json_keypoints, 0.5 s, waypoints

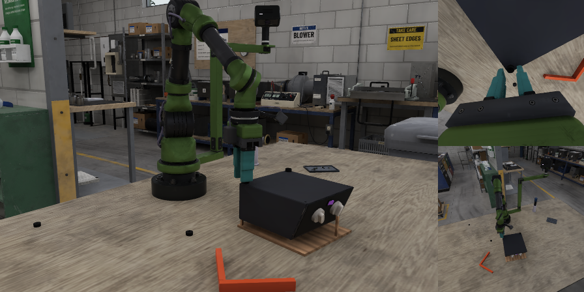R 313 -97 134, 0 0 -100, 87 -50 0, 26. Camera 821 -805 378, -62 76 -20, 77 64 0
{"arm": {"points": [313.7, -97.1, 254.1, 293.2, -85.8, 134.1, 333.3, -109.0, 134.1]}}

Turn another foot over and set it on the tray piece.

{"arm": {"points": [317.7, -112.1, 273.0, 280.7, -105.4, 156.5, 317.3, -136.8, 153.1]}}
